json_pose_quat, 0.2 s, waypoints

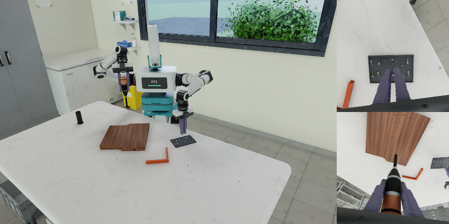R 535 -111 351, 52 14 -84, -26 97 0, 36. L 564 259 68, 0 0 -100, -60 80 0, 10. Base. Camera 1914 384 875, -89 -14 -44, -14 99 -4
{"right": {"position": [0.535, -0.111, 0.351], "rotation": [0.276, -0.125, 0.952, 0.036], "gripper": 0.036}, "left": {"position": [0.564, 0.259, 0.068], "rotation": [0.002, 0.317, -0.948, 0.002], "gripper": 0.010}, "base": [0.000, 0.000, 0.000]}

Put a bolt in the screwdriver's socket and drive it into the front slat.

{"right": {"position": [0.533, -0.111, 0.321], "rotation": [0.274, -0.125, 0.953, 0.036], "gripper": 0.000}}
